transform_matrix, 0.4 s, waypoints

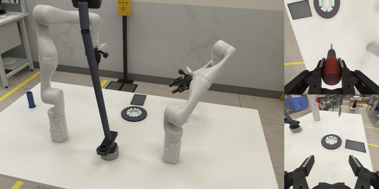R 502 -259 192, -30 83 -47, 94 34 0, 85. L 409 233 318, 0 0 -100, -99 10 0, 34. Camera -1001 -411 991, 85 20 -49, 24 -97 2
right matrix: -0.162 0.941 -0.299 0.502 0.443 0.340 0.830 -0.259 0.882 0.002 -0.472 0.192; gripper: 0.085
left matrix: -0.102 -0.995 0.004 0.409 -0.995 0.102 0.004 0.233 -0.004 -0.004 -1.000 0.318; gripper: 0.034

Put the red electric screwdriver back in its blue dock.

right matrix: -0.160 0.939 -0.303 0.501 0.439 0.343 0.831 -0.259 0.884 0.000 -0.467 0.192
left matrix: 0.209 -0.978 -0.001 0.390 -0.978 -0.209 0.006 0.383 -0.006 0.000 -1.000 0.331; gripper: 0.024
